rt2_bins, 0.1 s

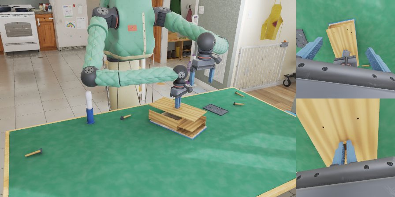R 743 -7 120, 0 1 -100, 41 -91 -1, 7. L 888 27 320, 0 0 -100, 0 -100 0, 110. Base. Camera 1829 -773 766, -81 42 -42, 45 89 2

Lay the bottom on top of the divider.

0 128 127 126 128 128 128 255 128 128 128 128 128 128 0 128 128 128
